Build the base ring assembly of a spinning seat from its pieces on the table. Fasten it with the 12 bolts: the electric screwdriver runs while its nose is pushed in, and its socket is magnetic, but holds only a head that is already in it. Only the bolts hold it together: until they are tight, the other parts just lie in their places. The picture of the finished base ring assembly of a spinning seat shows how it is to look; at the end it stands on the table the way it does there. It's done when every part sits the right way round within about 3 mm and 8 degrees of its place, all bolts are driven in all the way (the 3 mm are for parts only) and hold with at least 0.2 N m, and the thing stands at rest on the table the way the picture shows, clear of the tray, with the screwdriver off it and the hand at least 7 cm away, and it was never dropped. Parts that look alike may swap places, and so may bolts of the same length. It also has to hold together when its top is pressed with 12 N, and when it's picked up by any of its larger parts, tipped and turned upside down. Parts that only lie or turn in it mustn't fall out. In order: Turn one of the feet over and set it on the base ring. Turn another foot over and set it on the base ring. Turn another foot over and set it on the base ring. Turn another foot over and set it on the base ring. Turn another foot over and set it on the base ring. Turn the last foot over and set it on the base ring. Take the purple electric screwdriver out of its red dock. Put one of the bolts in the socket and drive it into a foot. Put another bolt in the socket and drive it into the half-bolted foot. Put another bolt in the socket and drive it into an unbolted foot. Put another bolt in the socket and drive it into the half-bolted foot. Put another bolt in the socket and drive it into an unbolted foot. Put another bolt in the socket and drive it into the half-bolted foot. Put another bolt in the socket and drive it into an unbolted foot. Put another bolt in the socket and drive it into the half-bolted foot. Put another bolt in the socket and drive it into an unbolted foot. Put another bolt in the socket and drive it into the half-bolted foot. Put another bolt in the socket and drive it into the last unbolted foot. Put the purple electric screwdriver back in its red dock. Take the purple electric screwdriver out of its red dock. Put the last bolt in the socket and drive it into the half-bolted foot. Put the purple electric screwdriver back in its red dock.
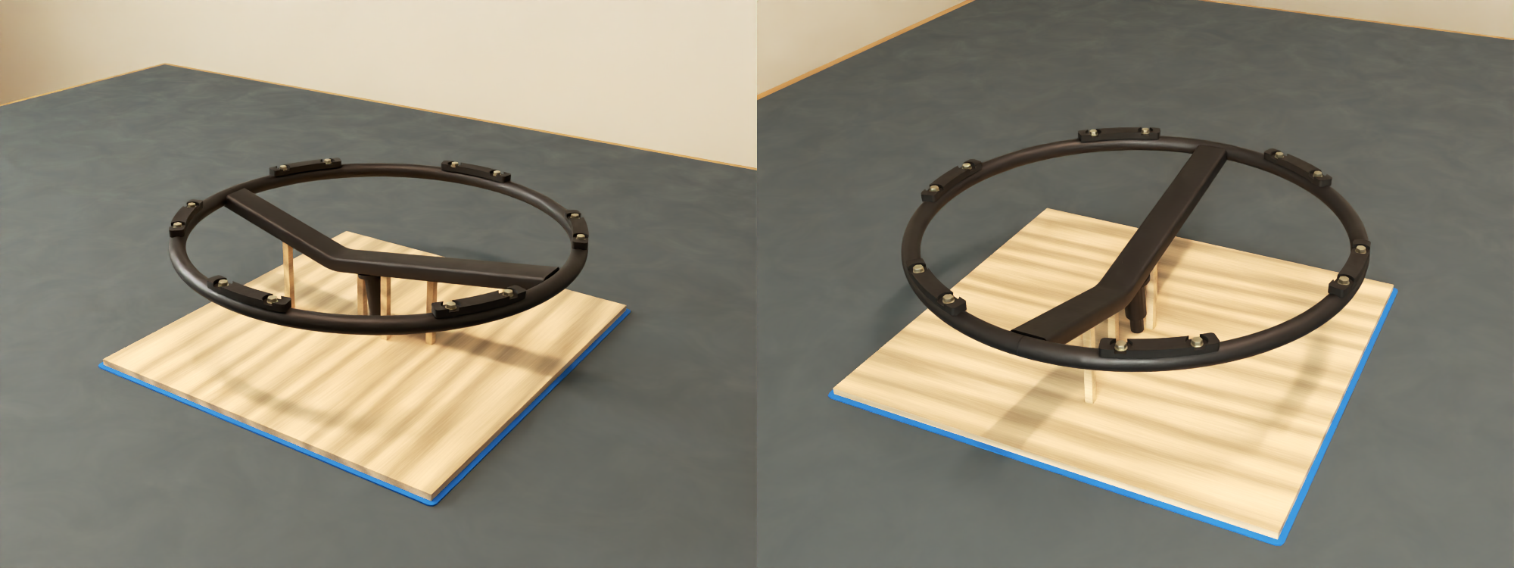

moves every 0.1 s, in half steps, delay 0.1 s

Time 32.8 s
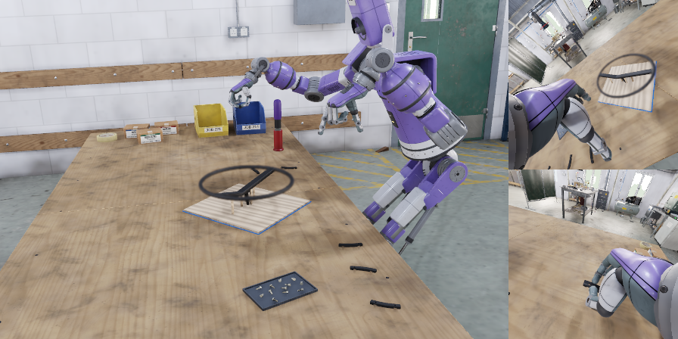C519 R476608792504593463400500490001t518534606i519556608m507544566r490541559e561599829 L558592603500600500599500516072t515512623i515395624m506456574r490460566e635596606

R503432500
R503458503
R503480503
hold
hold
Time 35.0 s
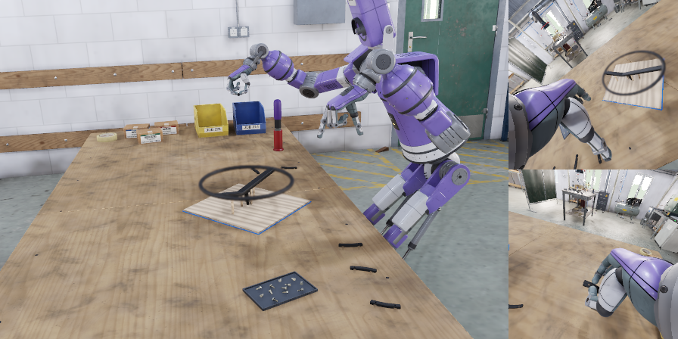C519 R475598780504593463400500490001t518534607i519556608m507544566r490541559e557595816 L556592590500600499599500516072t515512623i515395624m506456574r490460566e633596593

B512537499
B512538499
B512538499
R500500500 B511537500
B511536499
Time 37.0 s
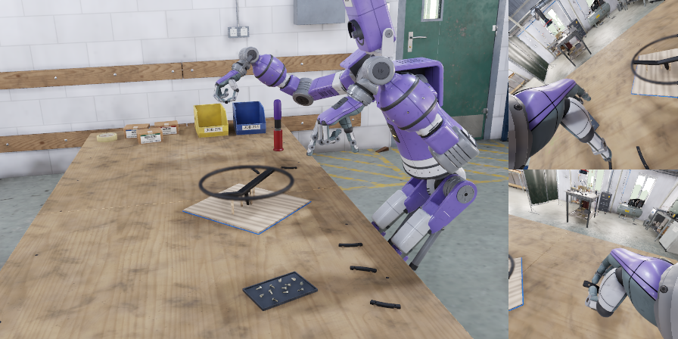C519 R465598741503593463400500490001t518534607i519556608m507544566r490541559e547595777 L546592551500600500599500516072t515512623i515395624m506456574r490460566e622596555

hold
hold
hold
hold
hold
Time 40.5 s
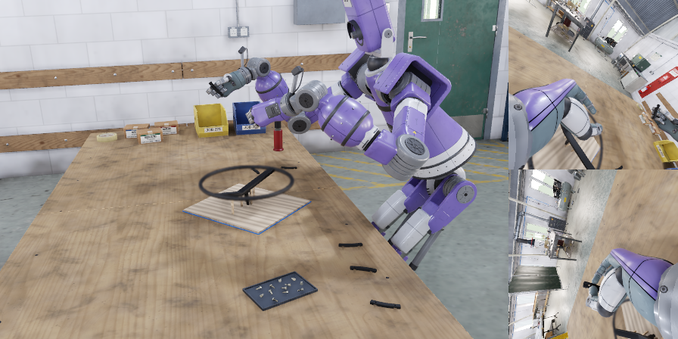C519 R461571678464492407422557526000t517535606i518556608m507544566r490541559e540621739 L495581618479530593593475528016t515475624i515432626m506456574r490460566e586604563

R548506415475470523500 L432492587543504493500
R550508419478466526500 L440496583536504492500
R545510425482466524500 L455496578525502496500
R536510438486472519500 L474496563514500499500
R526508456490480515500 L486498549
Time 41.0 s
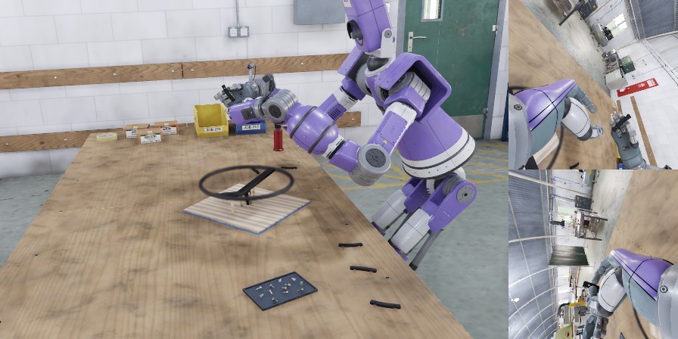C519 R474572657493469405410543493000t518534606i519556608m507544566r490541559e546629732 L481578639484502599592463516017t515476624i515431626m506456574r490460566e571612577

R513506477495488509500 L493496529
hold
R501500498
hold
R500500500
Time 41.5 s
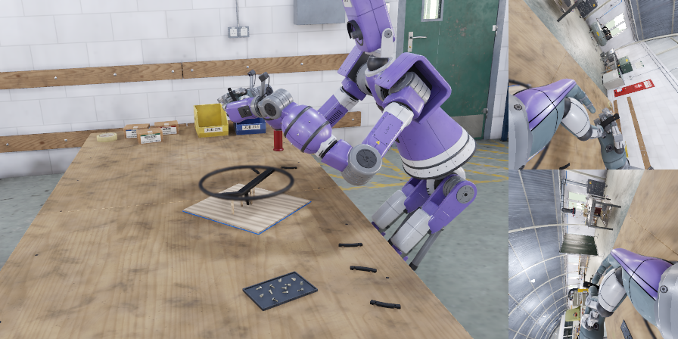C519 R477572652501466406408537485000t518534606i519556608m507544566r490541559e547630732 L480578644484500599592463515017t515476624i515431626m506456574r490460566e569612579

hold
L500500500501500498500
Ri501497498
hold
hold
hold
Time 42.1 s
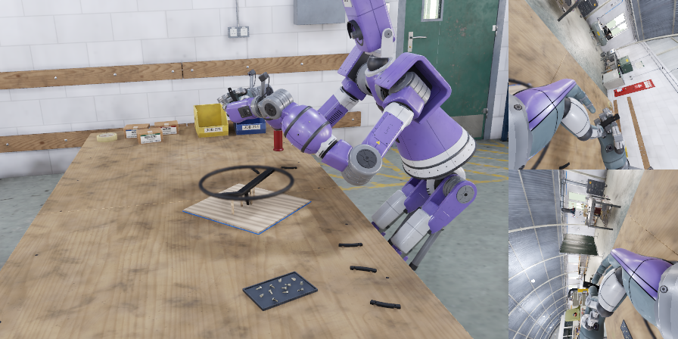C519 R477572652501466406408537485000t518534606i519556608m507544566r490541559e547630732 L480578644484500599591463515017t515476624i515431626m506456574r490460566e569612579

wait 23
L499500502
L498500509500500497500
L498500517501498493500
L497502527502496491500
L495502533502496491500
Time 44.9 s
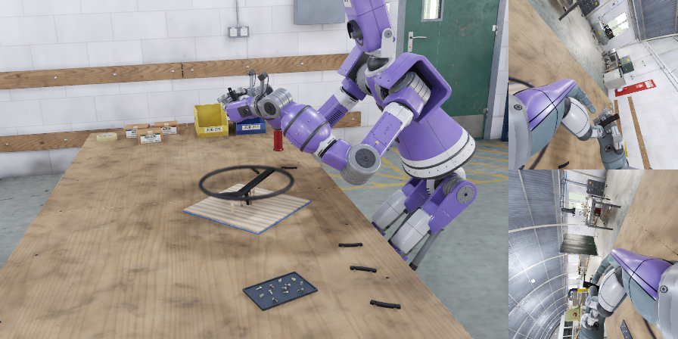C519 R477572652501466406408537485000t518534606i519556608m507544566r490541559e547630732 L480578646483500598590460516017t515476624i515431626m506456574r490460566e567612580

L493500529
L496498520
L498500514
L498500511
hold
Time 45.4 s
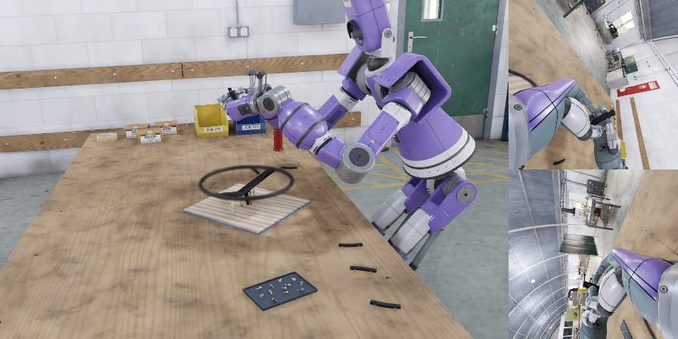C519 R477572652501466406408537485000t518534606i519556608m507544566r490541559e547630732 L478578652482500598589457517017t515476624i515431626m506456574r490460566e565612582

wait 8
Li499499499
hold
Ri500498499
hold
Li500500501
Rt501504498i500497499
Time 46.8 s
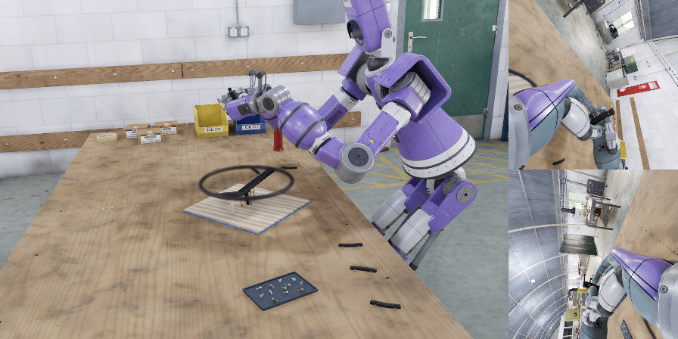C519 R477572652501466406408537485000t518534606i519556608m507544566r490541559e547630732 L478578653481500598589457517018t515476624i515430625m506456574r490460566e565612583

hold
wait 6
Li501501499
hold
Li500502500
Lt500496500i500503500
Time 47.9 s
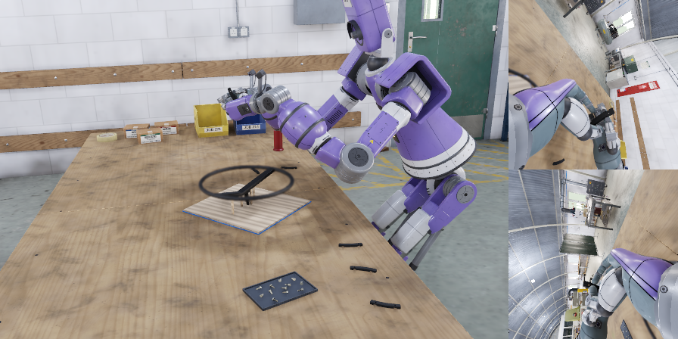C519 R477572653501466406408537485000t518535606i519556608m507544566r490541559e547630732 L478578653481500598589457517017t515476624i516432625m506456574r490460566e565612583

hold
Lt500496500i500504500
Lt500496500
Lt500496500i500503500
Lt500496500i500504500
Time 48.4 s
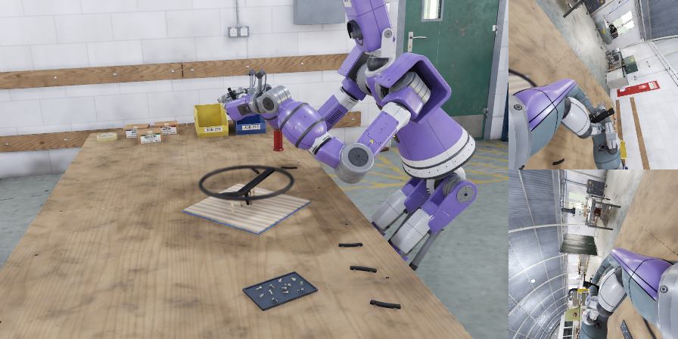C519 R477572652501466406408537485000t518535606i518556608m507544566r490541559e547630732 L478578653481500598589457517009t515470624i516436625m506456574r490460566e565612583

Lt500501500i500504500
Ri501496498 Lt500502500i500504500
Li500504500
Li500504500
Rt500503499 Li500504500
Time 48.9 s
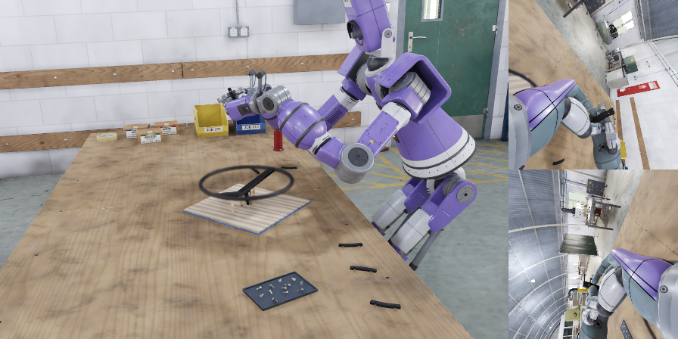C519 R477572652501466406408537485000t518535606i519556609m507544566r490541559e547630732 L478578653481500598589457517007t515471624i516442625m506456574r490460566e565612583

Li501505500
Li501505500
Li501505500
Lt500494499i500503499m500500499r500500499
Lt500493499i500504498m500500497r500500497
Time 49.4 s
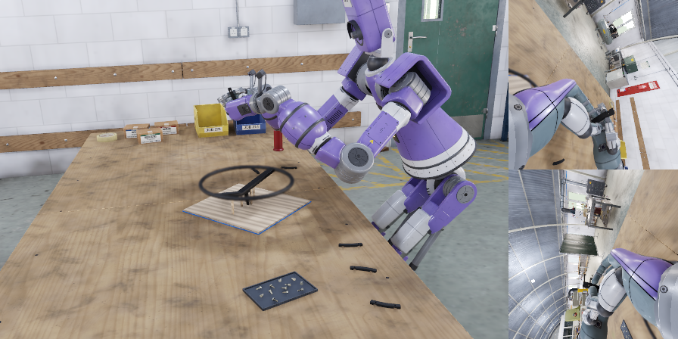C519 R477572652501466406408537485000t518534607i519555608m507544566r490541559e547630732 L478578653481500598589457517004t515471624i517447626m506456574r490460566e565612583

Lt501492499i501505498
Lm500500497r500500497
Lt500492498m500500497r500500497
Lm500500497
Lm500500497r500499498
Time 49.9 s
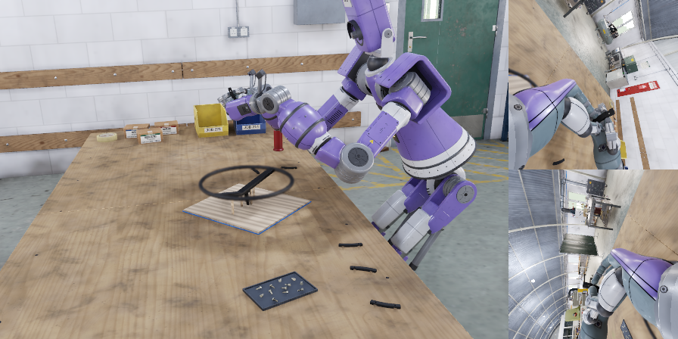C519 R477572653501466406408537485000t518534607i519555608m507544566r490541559e547630732 L478578653481500598589457517003t515471625i517449625m506456570r490459561e565612583

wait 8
Li500503499
hold
Ri500498499
Rt500501499i500499499
Rt500499500i500501500
hold
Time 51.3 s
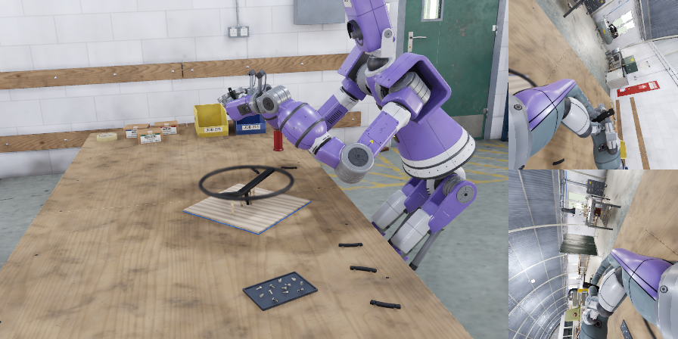C519 R477572653501466406408537485000t518534607i519555608m507544566r490541559e547630732 L478578653481500598589457517003t515470625i517449625m506456567r490459560e565612583

Rt500498500i500502500
Rt500497500i500503500
Rt500495500i499506500 Lt501492498
Rt500492501i499510500m500500504r500499503
Rt500496500i499508500m500500506r500499505
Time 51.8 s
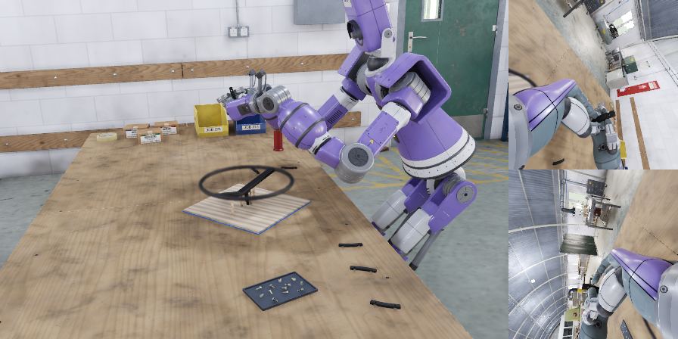C519 R477573653501466406408537485006t518530607i519558608m507544566r490541559e547630732 L478578653482500598589457517002t514470625i517449625m506456567r490459560e565612583

Rt499499500i499505500m500500506r500499505
Rm500500504r500500504
hold
hold
hold
Rm500500501 Lt502492498
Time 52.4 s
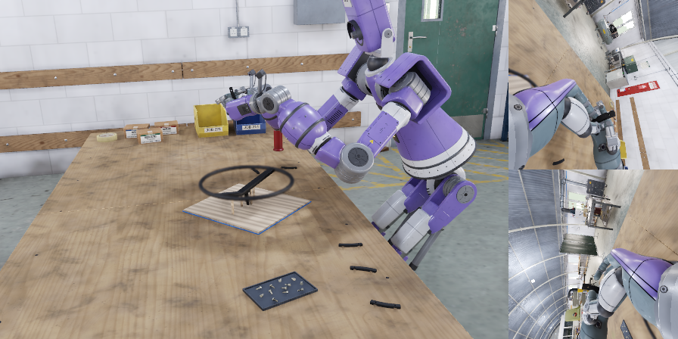C519 R477572652501466406408537485013t517527607i517567608m507543574r490540566e547630732 L478578653481500598589457517002t514470625i517449625m506456567r490459560e565612583

hold
hold
hold
hold
hold
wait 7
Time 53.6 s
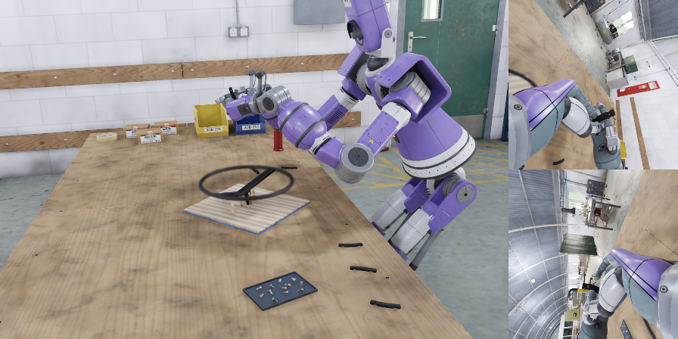C519 R477572652501466406408537485013t517527607i517567608m507543574r490540566e547630732 L478578653481500598589457517002t515470624i517449626m506456567r490459560e565612583

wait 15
R500502503 L501500498
R499504513 L503500487
R499508526 L504502471497500500500
R500514548506498502500 L501510448486498501500
R503518566515494508500 L492522434470496500500
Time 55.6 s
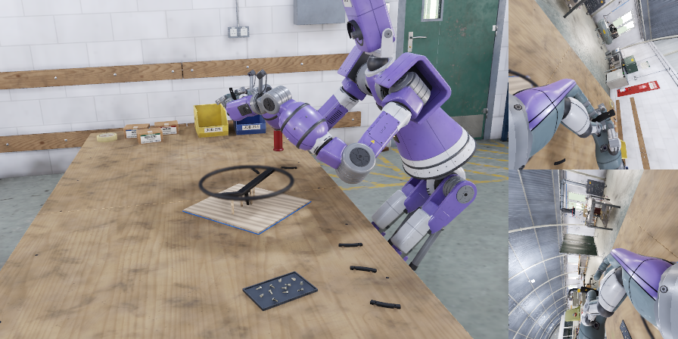C519 R476574656501466406408537485013t517527607i517567608m507543574r490540566e548630736 L479578649481501598589457517002t515470624i517449626m506456567r490459560e567611580

R505516579534490516500 L473538437452494503500
R509512577548484524500 L459550450438494504500
R515510571557482526500 L455556455431494503500
R518510564558480527500 L457556455429496499500
R519508560558480527500 L460556454429498496500
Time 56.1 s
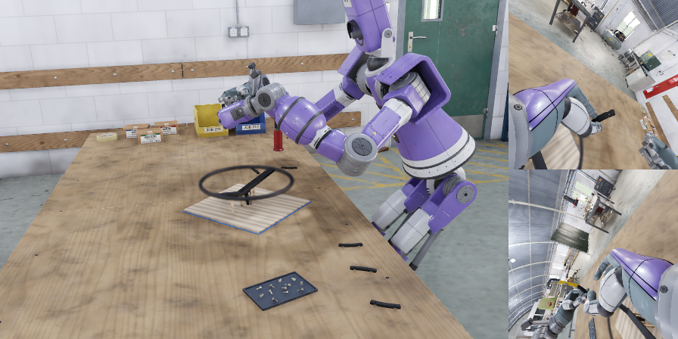C519 R479579675515503401405526486013t517527607i517567608m507543574r490540566e545618758 L470591634476547585588474539002t515470624i517449626m506456567r490459560e563600576

R518506556557482526500 L458554460430500492500
R518508553558482527500 L455554463431500487500
R519512554561480527500 L455556466429502483500
R521516555561480527500 L458558466431504482500
R522514557558482527500 L460558467432504480500e451456553
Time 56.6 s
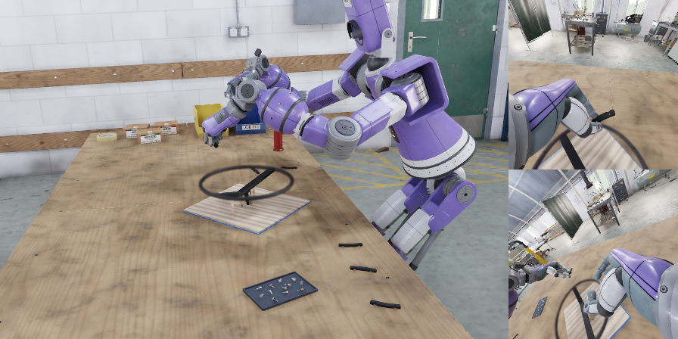C519 R485584690523556421403511480013t517527607i517567608m507543574r490540566e543602769 L460608622485589542587492548002t515470624i517449626m506456567r490459560e552590584

R522514554558482527500 L461560466436504479500
R523512552560482526500 L464560468443502480500
R525512554560480526500 L476564479461502487500
R526514555558480527500 L487560491478502494500
R529514552557482526500 L495552496
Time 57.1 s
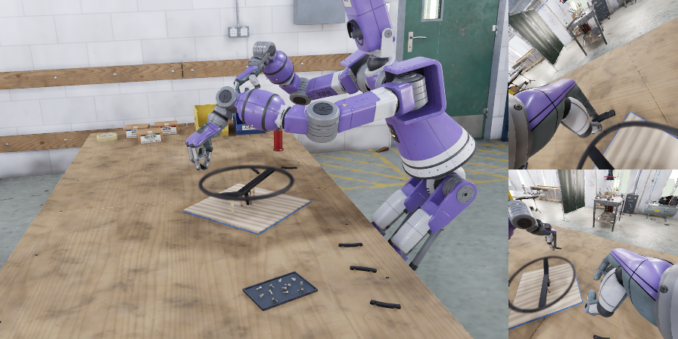C519 R490589706514592464406502467013t517527607i517567608m507543574r490540566e544591776 L452623612501600498588500547002t515470624i517449626m506456567r490459560e543586597

R527512545553484525500 L496536502t501492499
R521510534541488517500 L499518502
R510508522526492510500
R504506511512496505500
hold
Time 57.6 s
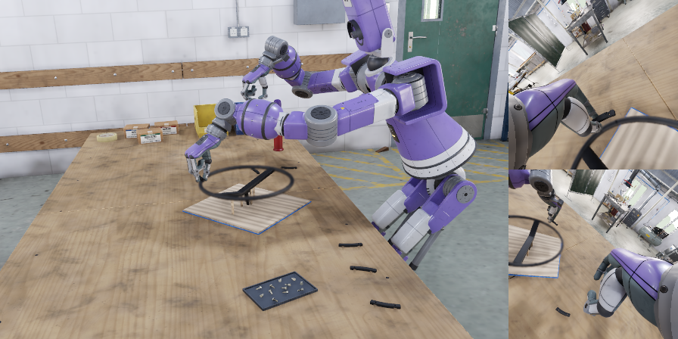C519 R495592716500600500410500457013t517527607i517567608m507543574r490540566e547587780 L452629612501600496588501547002t515470625i517448626m506456567r490459560e544588598

hold
hold
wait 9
L500502500t500493498
L500508500
L503516500
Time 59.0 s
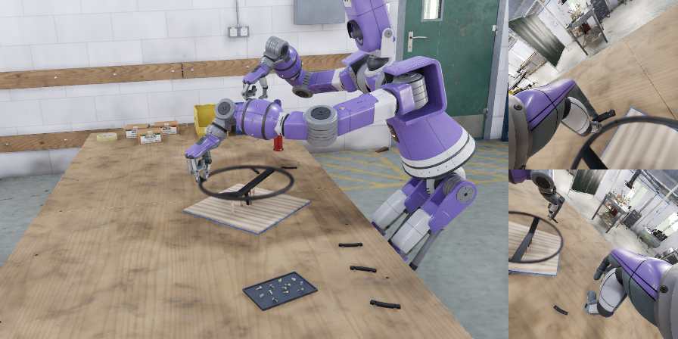C519 R495592716500600500410500457013t517527607i517567608m507543574r490540566e547587780 L452630612501600496588501547002t515470625i517448626m506456567r490459560e544588598

L503520500498500499500t501493498
L502522501
L503522503
L504518501
L503508500499500502500
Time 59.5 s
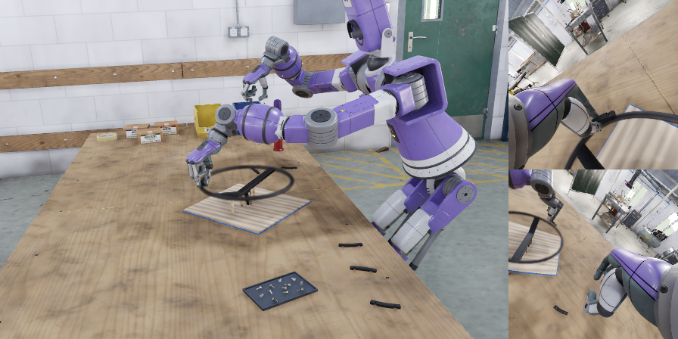C519 R495592716500600500410500457013t517527607i517567608m507543574r490540566e547587780 L452634612501600496588501547002t514470625i517448626m506456567r490459560e544590598

L501502498
hold
Lt502493498
hold
hold
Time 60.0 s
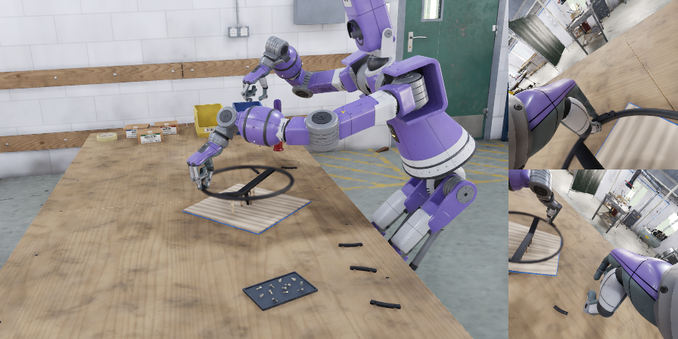C519 R495592716500600500410500457013t517527607i517567608m507543574r490540566e547587780 L453636612501600495588502547002t515470625i517448626m506456567r490459560e545591598

hold
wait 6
L499502502
L500504500
L500506500
L501504498
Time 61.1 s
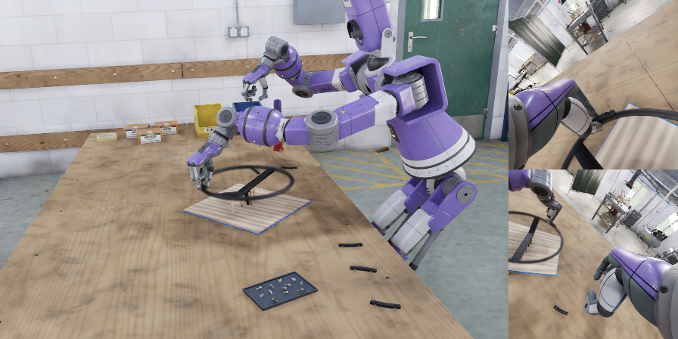C519 R495592716500600500410500457013t517527607i517567608m507543574r490540566e547587780 L453636612501600495588502547002t515470624i517448626m506456567r490459560e545591598

L500504500
hold
hold
hold
hold
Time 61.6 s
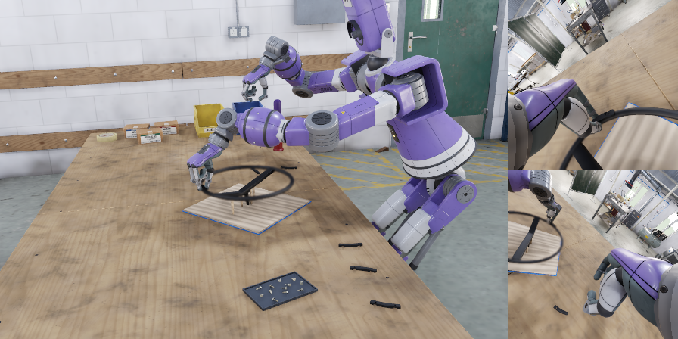C519 R495592716500600500410500457013t517527607i517567608m507543574r490540566e547587780 L452637612501600495588502547002t515470624i517448626m506456567r490459560e545592598

hold
hold
hold
L500502500
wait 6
Le500512506
hold
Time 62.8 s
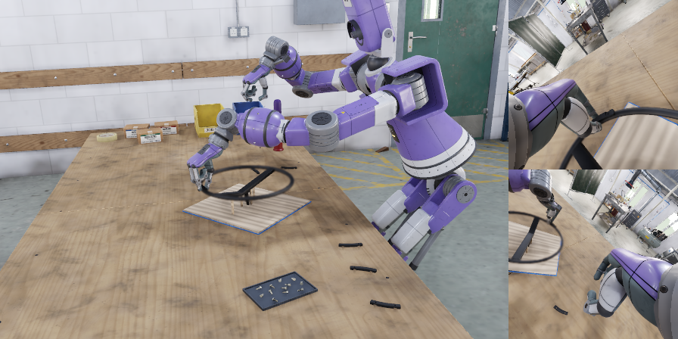C519 R495592716500600500410500457013t517527607i517567608m507543574r490540566e547587780 L452637612501600495588502547002t515470624i517448626m506456567r490459560e545592598

L502500501
hold
hold
L500500500
hold
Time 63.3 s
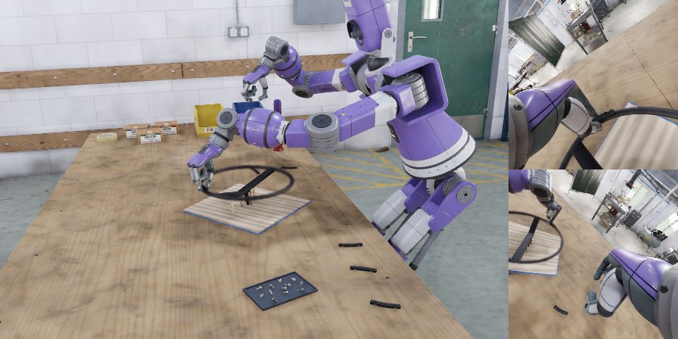C519 R495592716500600500410500457013t517527607i517567608m507543574r490540566e547587780 L453637612501600495588502547002t515470624i517448626m506456567r490459560e545593599

L500502500
hold
Lt501493499
hold
hold
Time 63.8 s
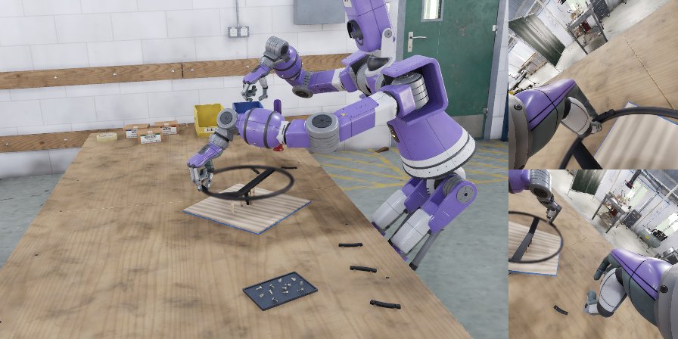C519 R495592716500600500410500457013t517527607i517567608m507543574r490540566e547587780 L453637612501600495588502547002t515470625i517449626m506456567r490459560e545593599

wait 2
Lt500494498i500503499
Lt500497500i500501500
Lt500501500i500499500
hold
Lt501502500i500498500
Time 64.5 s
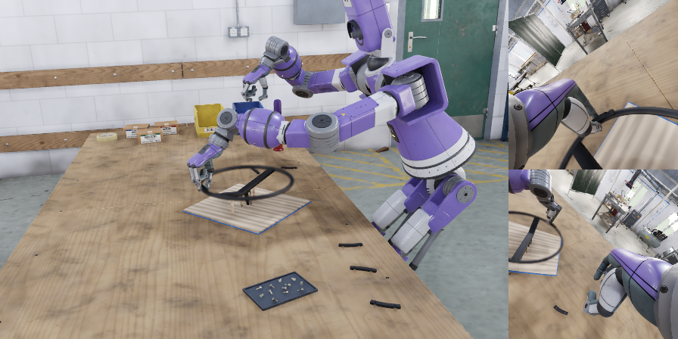C519 R495592716500600500410500457013t517527607i517567608m507543574r490540566e547587780 L453637612501600495588502547004t515471625i516447626m506456567r490459560e545593599

Lt500502500
Lt500504499i499495500
Lt500506500i498488500m500500503r500501503
Lt500503500m500500505r500501504
Lt500499500m500500505r500501504
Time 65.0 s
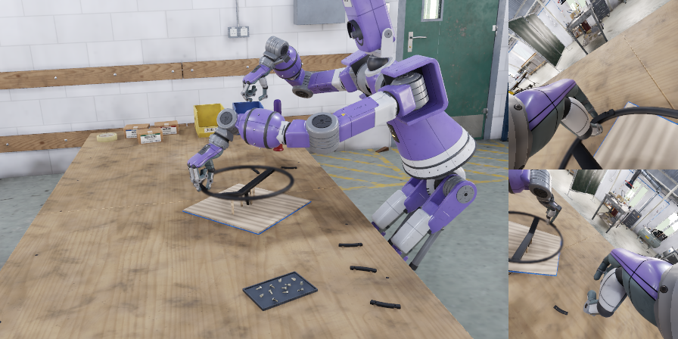C519 R495592716500600500410500457013t517527607i517567608m507543574r490540566e547587780 L453637612501600495588502547013t515476625i515439626m506456569r490459562e545593599

Lt500496500m500501503r500500503
Lm500500502
hold
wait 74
Rt500502500i500499500
R499510502 L500492500
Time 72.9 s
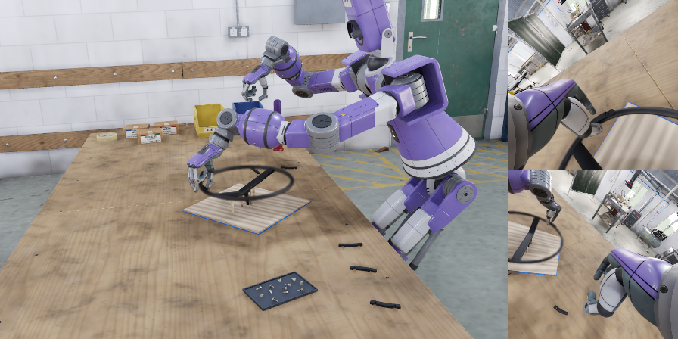C519 R495592716500600500410500457013t517527607i517567608m507543574r490540566e547587780 L453637612501600495588502547012t515472625i515434626m506456574r490459565e545593599

R496524505 L500482500
R492550509 L500466500
R487574515497500500500 L500456500
R486592519 L499446502
R485596524497502500500 L500440500
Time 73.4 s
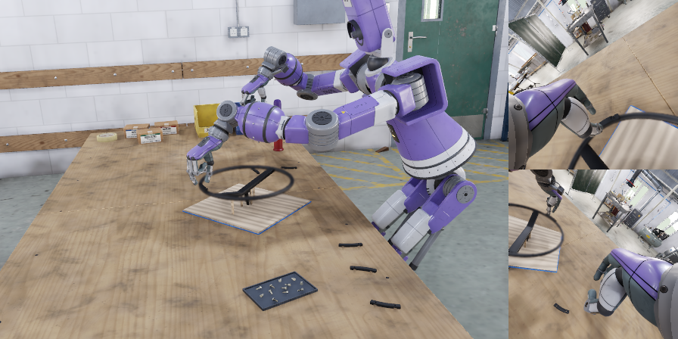C519 R492606719500600498410499457011t517529607i517566608m507543574r490540566e554592784 L453628612501600495588502547012t515472625i515434626m506456574r490459565e544590598

R484600521499504502500 L498446499
R484602521 L498462499
R488602519503504500500 L500482500
R490602520504504501500
R494596516504504501500e520518504
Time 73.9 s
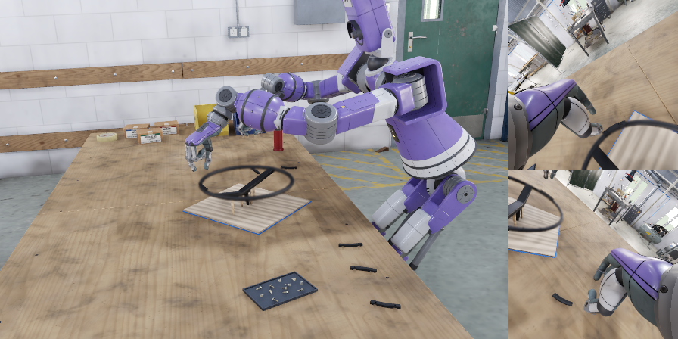C519 R489632724500600499409500460011t517529607i517566608m507543574r490540566e562599787 L453620612501600495588502547012t515472625i515434626m506456574r490459565e543586598

R495592514
R498570506
R498548499
R500522497
R500510500
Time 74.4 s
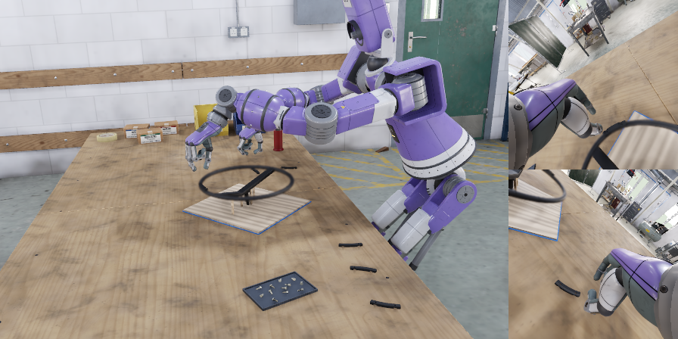C519 R488649726500600500408500460011t517529607i517566608m507543574r490540566e565603787 L453620612501600495588502547012t515472625i515434626m506456574r490459565e543586598

hold
hold
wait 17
R501504496t500499499i500499499
R503512487t501502499i501497499m500500498r500500499
R511524472500502500500m500500497r500500497
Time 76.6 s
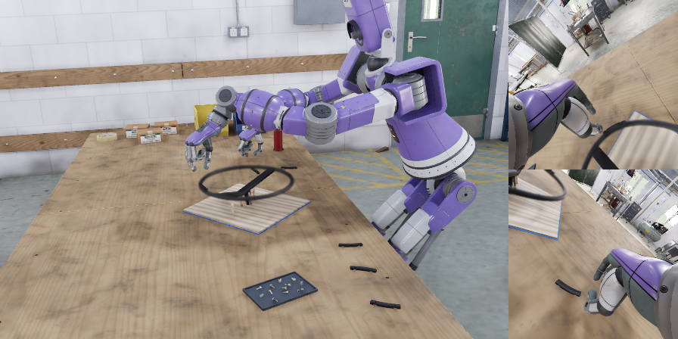C519 R488649725500600500408500460011t517528606i517565607m507543574r490540566e565604787 L453620612501600495588502547012t515472625i515434626m506456574r490459565e543586598

R520540456t500502499i500497499m500500497
R521548455500502500500t500502499m500500497r500500497
R515548471500502500500t500499501i500501501m500500503r500500503
R506540490t500499501m500500502
R503530500
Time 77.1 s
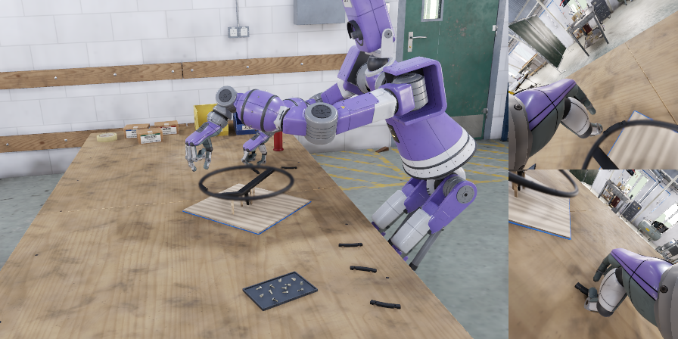C519 R492660717500600500407500462008t518531606i518563607m507543572r490540564e565612782 L453620612501600495588502547012t515472625i515434626m506456574r490459565e543586598

R502518501m500500501
hold
hold
hold
hold
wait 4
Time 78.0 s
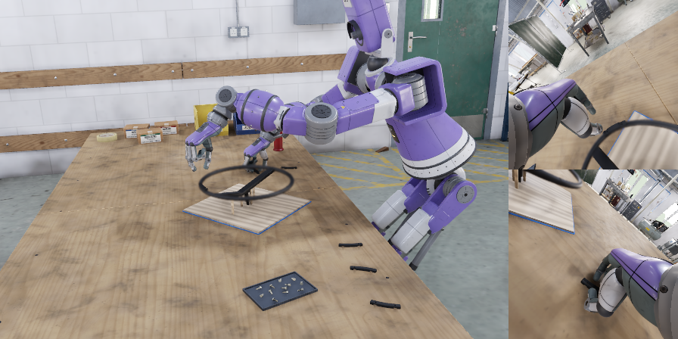C519 R492663717500600500407500462008t518530606i518564608m507543574r490540566e566612782 L453620612501600495588502547012t515472625i515434626m506456574r490459565e543586598

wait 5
R498502499
hold
R501504498
hold
R501504498
R500504500
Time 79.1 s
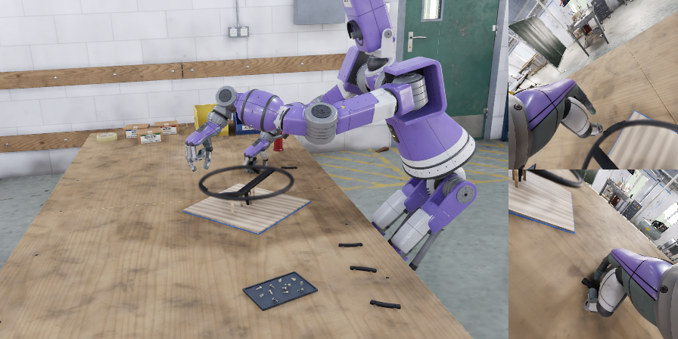C519 R492664717499600500407500462008t518530606i518564607m507543574r490540566e566613782 L453620612501600495588502547012t515472625i515434626m506456574r490459565e543586598

R500500500i499500500
hold
hold
Ri500501500
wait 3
Rt500505500i500496500
hold
Ri501495500
Ri501495500
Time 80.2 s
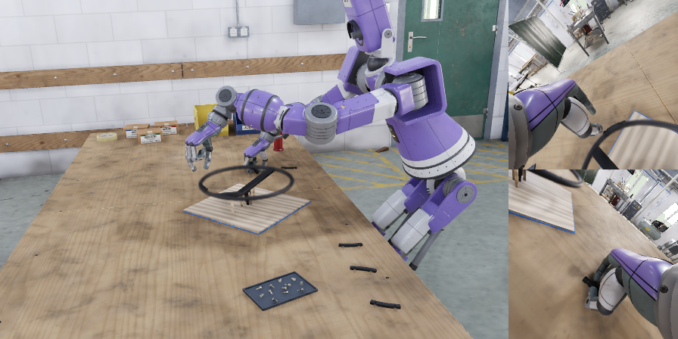C519 R492663717500600500407500462002t518534606i518561608m507543574r490540566e566613782 L453620612501600495588502547012t515472625i515434626m506456574r490459565e543586598

Ri501495500
Rt500501500i500495500
Rt500499499i500499499
Rt500501498i500499498m500500497r500500497
hold
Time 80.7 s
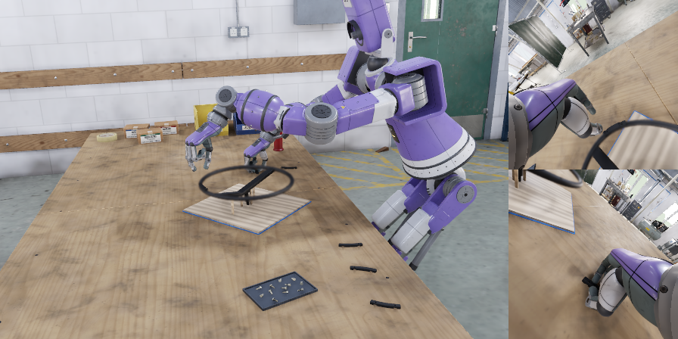C519 R492663717500600500407500462001t517534606i519557607m507543573r490540565e566613782 L453620612501600495588502547012t515472625i515434626m506456574r490459565e543586598

Rt500503499i500497500m500500497r500500497
Rm500500497r500500497
Rm500500497
Rm500500497r500501497
Ri501498498
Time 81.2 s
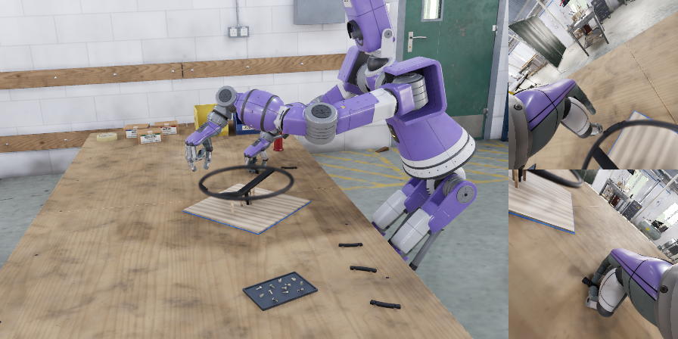C519 R492663717500600500407500462000t517535606i518556608m507543568r490541561e566613782 L453620612501600495588502547012t515472625i515434626m506456574r490459565e543586598

Rm500501498
hold
Rt500503499i500497499
Rt501503499
hold
